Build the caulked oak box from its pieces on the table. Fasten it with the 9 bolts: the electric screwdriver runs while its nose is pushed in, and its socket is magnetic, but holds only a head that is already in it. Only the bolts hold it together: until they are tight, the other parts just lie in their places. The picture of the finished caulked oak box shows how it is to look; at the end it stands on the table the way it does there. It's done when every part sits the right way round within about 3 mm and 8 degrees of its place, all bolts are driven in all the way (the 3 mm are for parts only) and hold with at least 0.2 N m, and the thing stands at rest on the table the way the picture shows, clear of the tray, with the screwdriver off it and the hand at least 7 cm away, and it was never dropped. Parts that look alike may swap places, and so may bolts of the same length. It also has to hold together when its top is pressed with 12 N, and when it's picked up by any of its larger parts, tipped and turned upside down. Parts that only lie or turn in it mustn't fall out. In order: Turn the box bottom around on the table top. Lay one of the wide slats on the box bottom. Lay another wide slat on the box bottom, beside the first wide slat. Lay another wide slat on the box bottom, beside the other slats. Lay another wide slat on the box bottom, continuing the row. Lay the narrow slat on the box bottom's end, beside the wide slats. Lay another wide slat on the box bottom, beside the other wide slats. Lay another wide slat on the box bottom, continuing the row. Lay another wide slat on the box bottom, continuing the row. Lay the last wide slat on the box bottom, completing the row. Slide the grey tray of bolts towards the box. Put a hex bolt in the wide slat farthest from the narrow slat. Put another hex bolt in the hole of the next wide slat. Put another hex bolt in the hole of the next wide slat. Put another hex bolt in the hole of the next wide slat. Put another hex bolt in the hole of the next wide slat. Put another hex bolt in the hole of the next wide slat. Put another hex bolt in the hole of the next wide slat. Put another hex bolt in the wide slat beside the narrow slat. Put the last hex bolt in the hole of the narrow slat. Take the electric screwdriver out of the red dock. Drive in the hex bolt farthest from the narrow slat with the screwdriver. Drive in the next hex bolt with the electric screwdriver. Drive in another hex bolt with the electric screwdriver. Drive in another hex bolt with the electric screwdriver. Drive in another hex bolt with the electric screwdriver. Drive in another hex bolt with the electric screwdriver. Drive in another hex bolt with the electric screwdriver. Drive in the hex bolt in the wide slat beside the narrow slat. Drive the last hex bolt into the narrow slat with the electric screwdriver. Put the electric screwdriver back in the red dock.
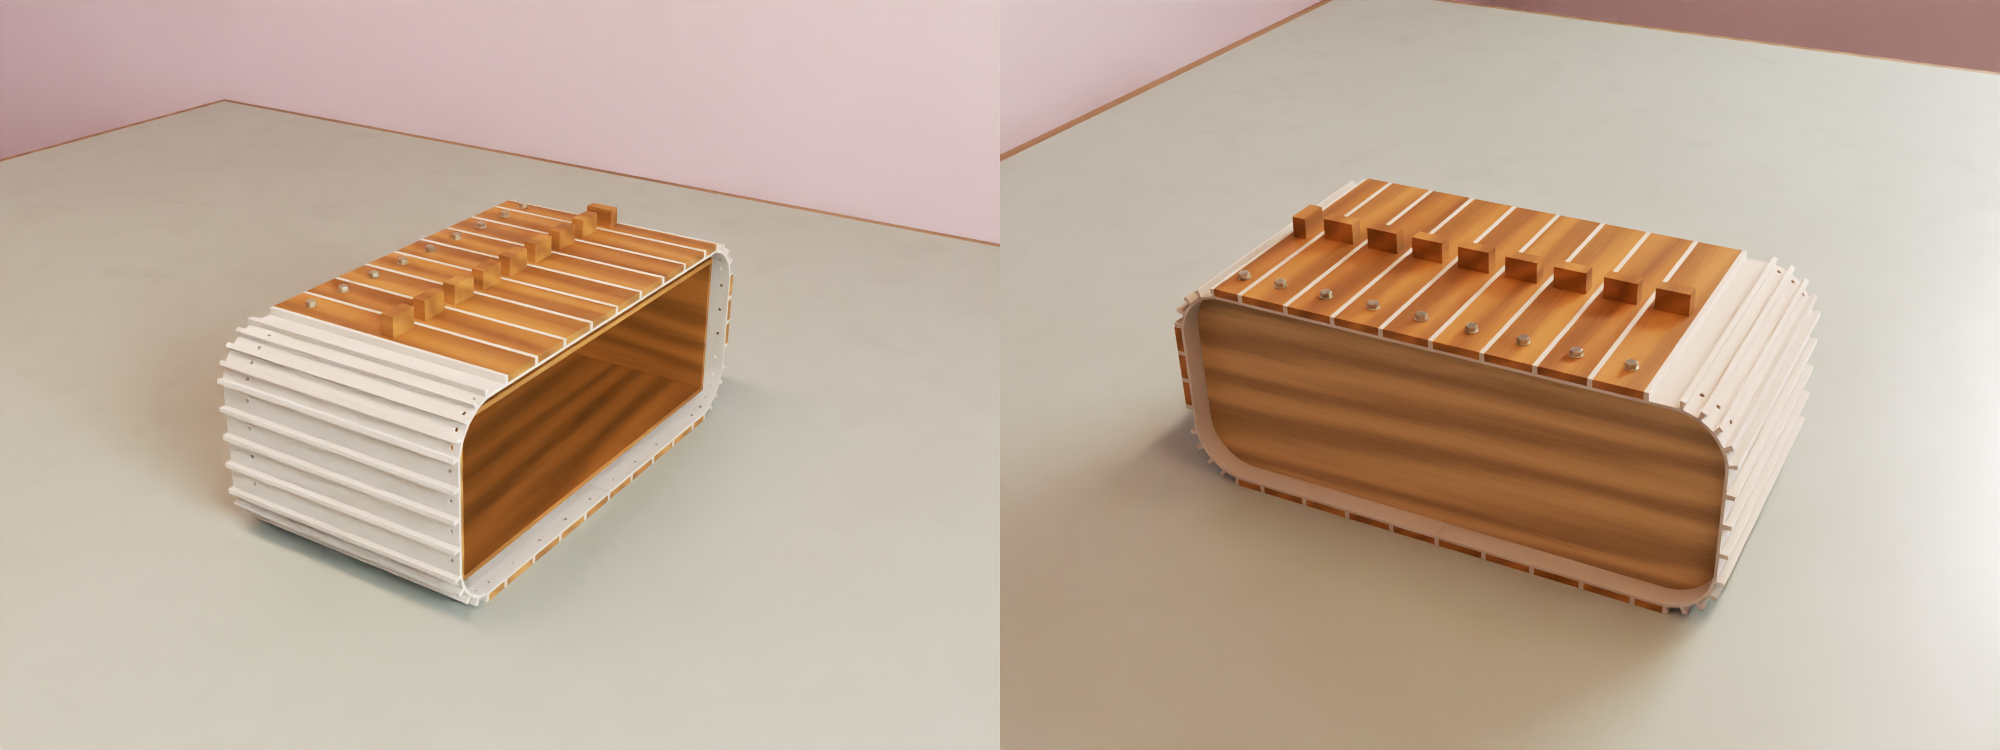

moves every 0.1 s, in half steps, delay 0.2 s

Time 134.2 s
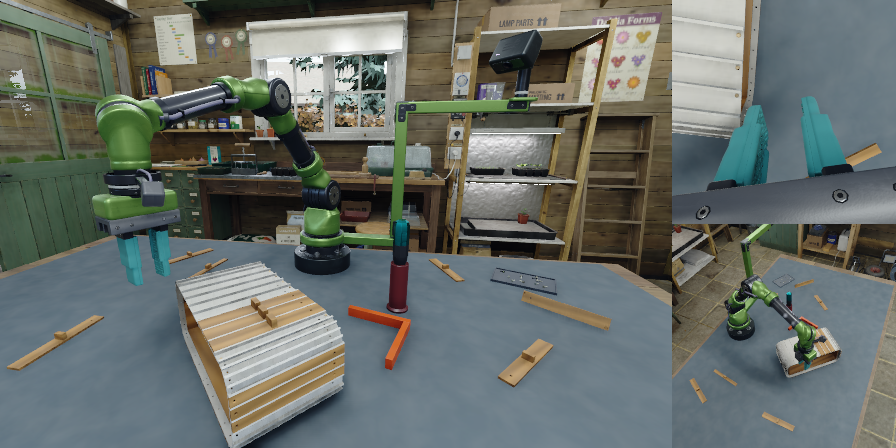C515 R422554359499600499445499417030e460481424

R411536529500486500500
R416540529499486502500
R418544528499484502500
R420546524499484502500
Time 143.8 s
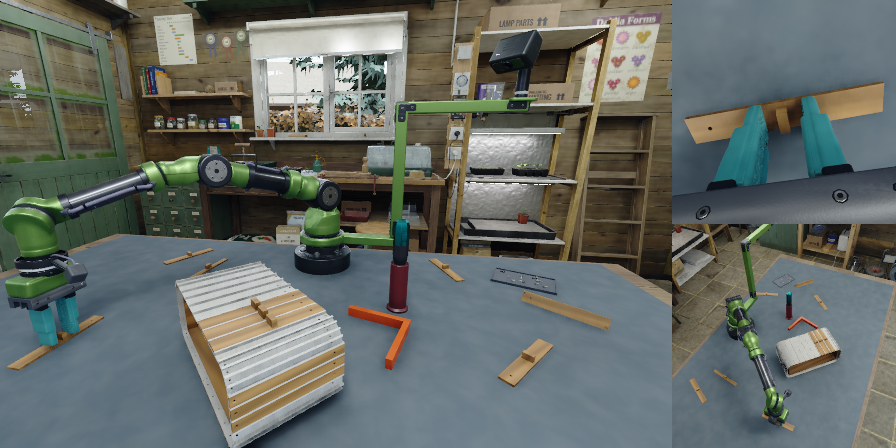C515 R370591374500600498482498402030e430517423

hold
R500500500500500500500
hold
hold
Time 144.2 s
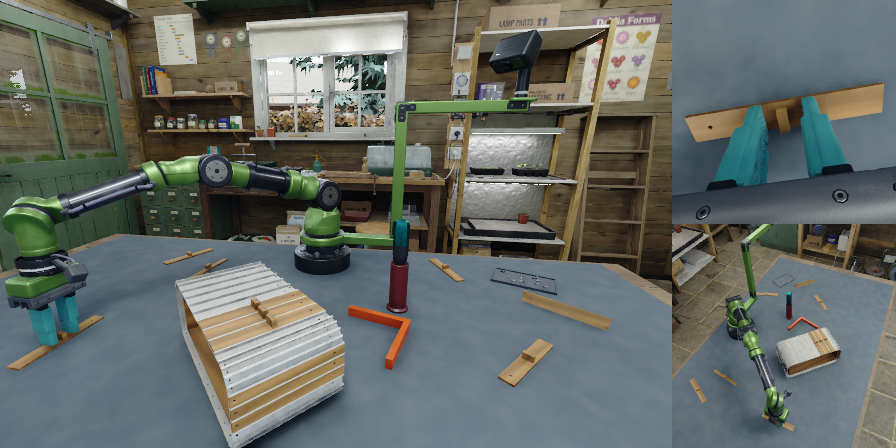C515 R370591374499600498483498402023e430517422

hold
hold
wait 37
R501496498
R501490498
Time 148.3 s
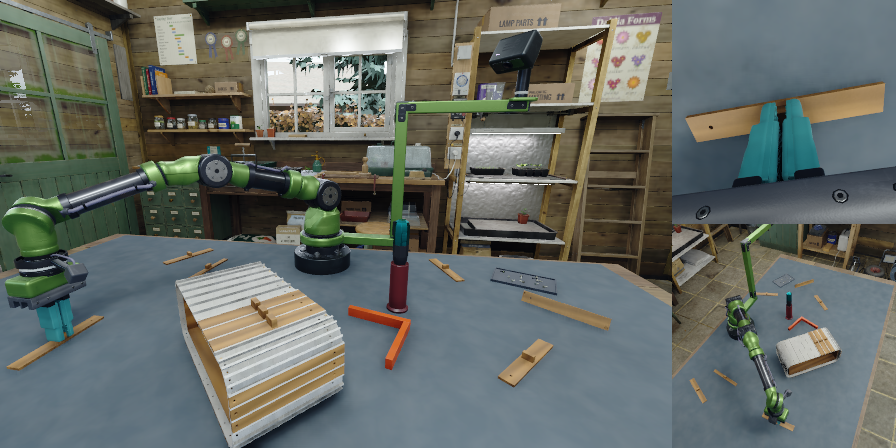C515 R370590374499600498483498402007e430517422

R501478498
R505464498500502500500
R514448498501504498500
R526436498499506497500
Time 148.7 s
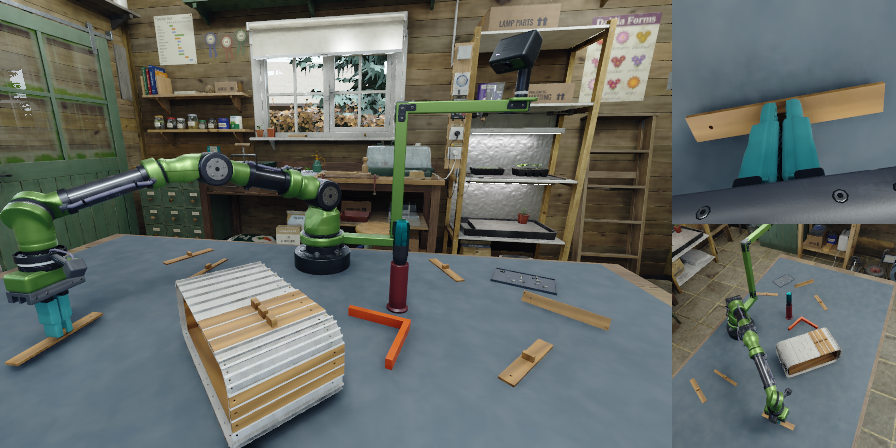C515 R371586374499600498482498402007e431515423

R540428496500508496500
R555426494500510496500
R564428493500512496500e537430516
R572432487500514496500
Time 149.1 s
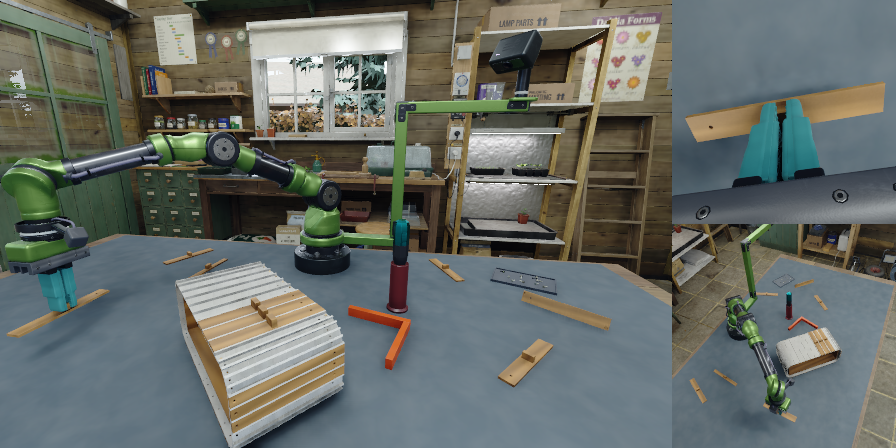C515 R379570373501600498476498403007e437501424

R577438486500514496500
R584444485499514493500
R588450487499514493500
R592458487500514496500
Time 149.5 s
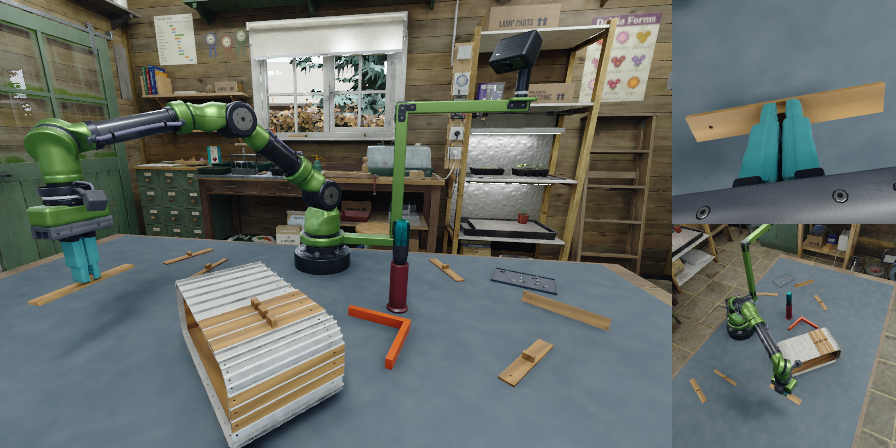C515 R396556370505600497466498406007e447487427

R592466487500514496500
R589472485498514495500
R591478481498516495500
R594484479498516495500
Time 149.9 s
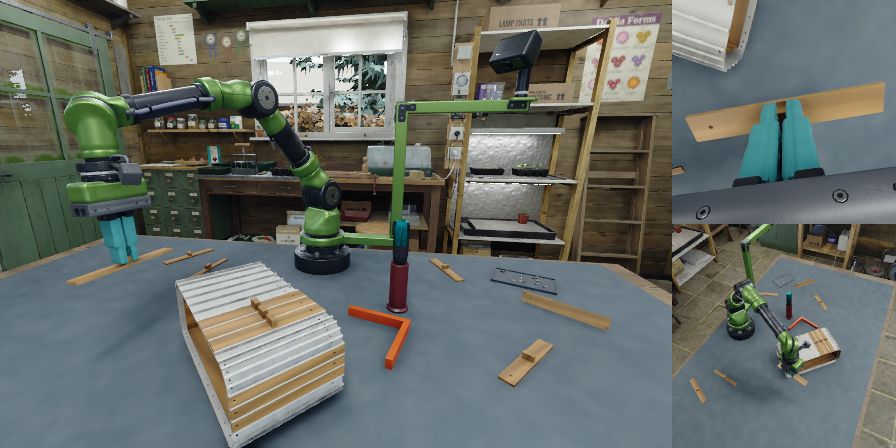C515 R417548367507600495455499411007e459477431

R596490479497518496500
R596494479498520495500
R595500477498520495500
R594508474497522496500
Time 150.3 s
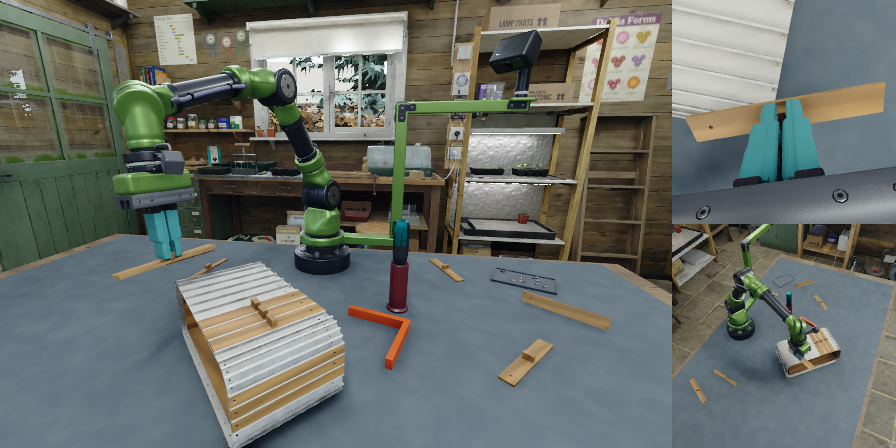C515 R438546362510599492443499418007e469472433

R590520474496526495500
R581532478496528494500
R565536484496528494500
R548536489496524495500
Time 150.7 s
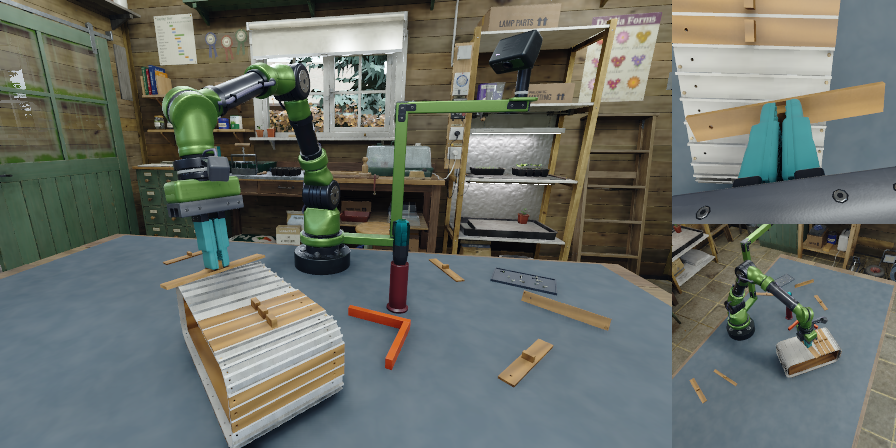C515 R458550357512599488428500430007e476470434

R530530493496518498500e502500501
R515520497498510499500
R504510500498506499500
hold
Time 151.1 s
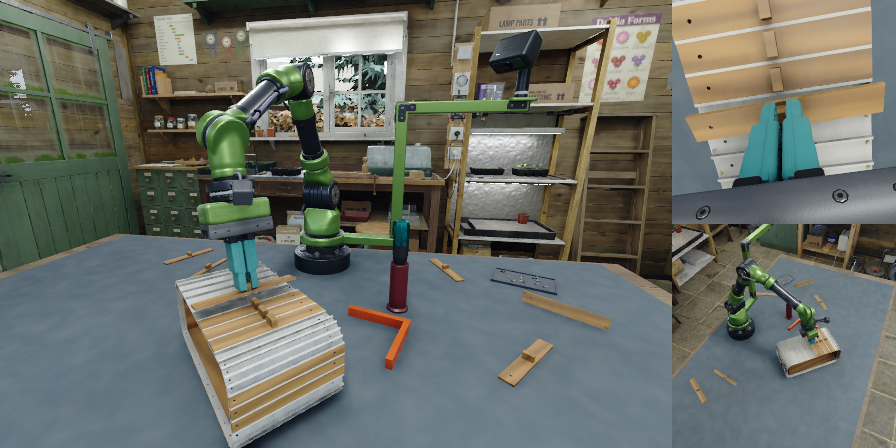C515 R465557355512598484419500441007e477470433

hold
hold
hold
hold
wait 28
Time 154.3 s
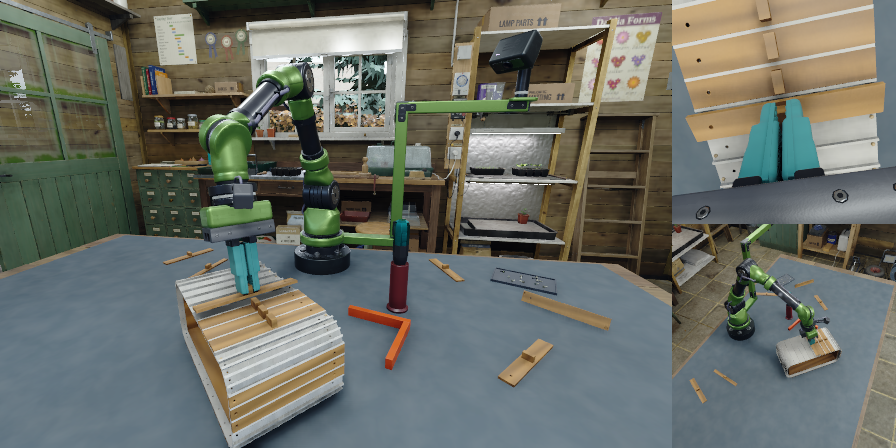C515 R466557355512598484419500442007e477469433

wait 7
R501502498
R501506498
R500510500501500503500
R500512500
R499508502
R498504504502500501500
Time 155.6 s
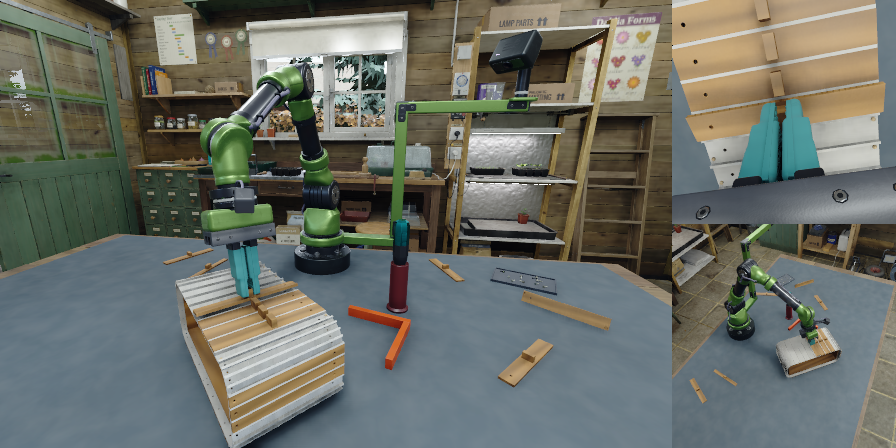C515 R466559355510598484419499442007e477470433

R496500503504500502500
R499500502504500505500
R500502500510500507500
R500504500515500510500
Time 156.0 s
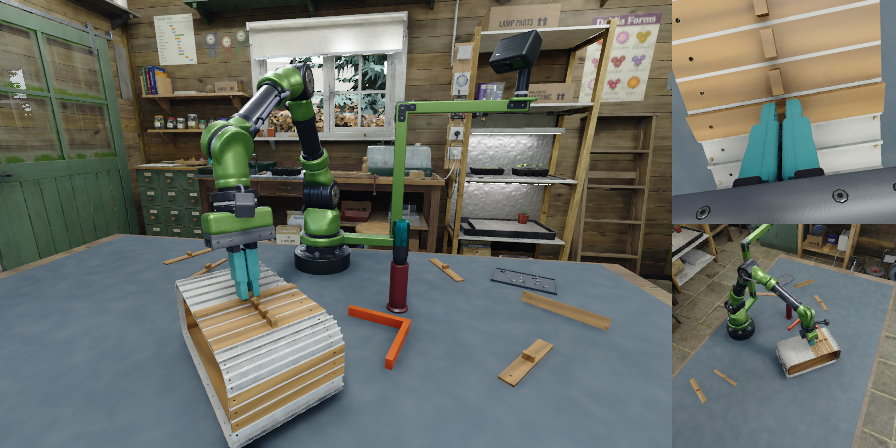C515 R465559355509599486419499442007e478470432

R501506498515500510500
R501506498513500509500
R501504498510500507500
R501504498504500505500
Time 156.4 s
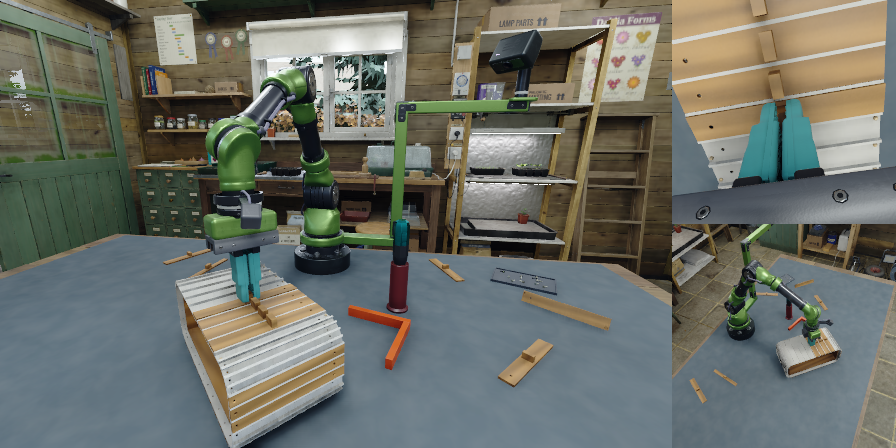C515 R465560355501600497419500442007e479473427

R500502500501500503500
hold
hold
hold
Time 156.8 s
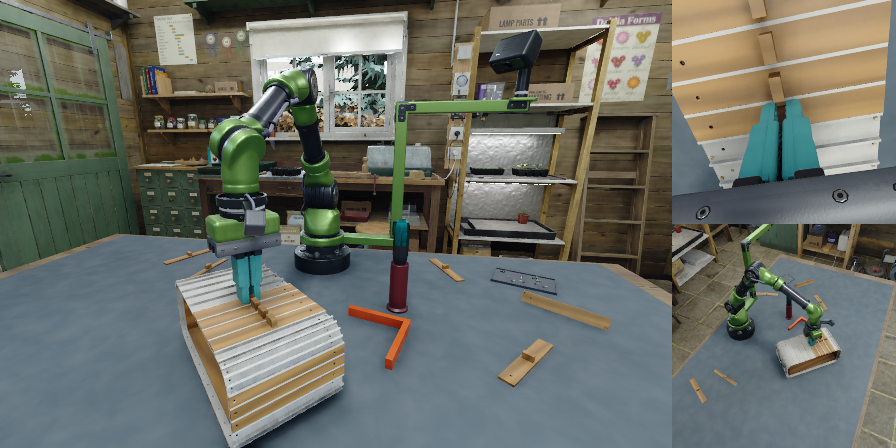C515 R465560355499600500419499442007e480473426

hold
hold
R500502500500500500515
hold
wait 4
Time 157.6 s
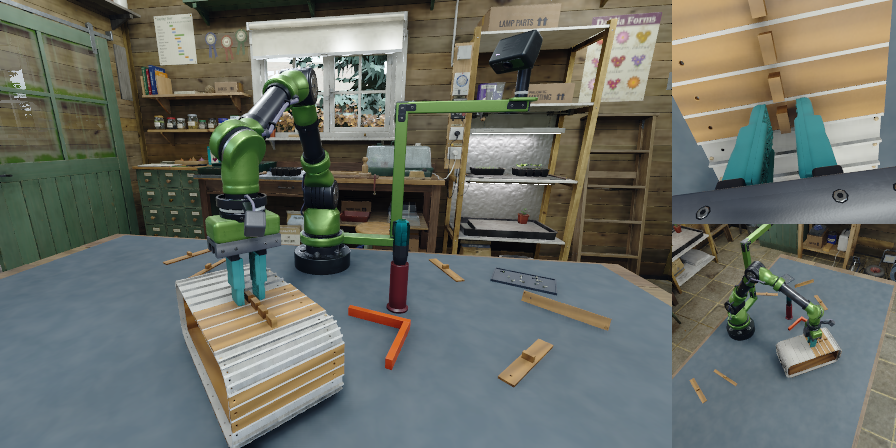C515 R465561355499600500419499442022e480473426

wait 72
R501494498
R500486500
R495474504500498500500
R489464512500494500500
R481460528500492500500
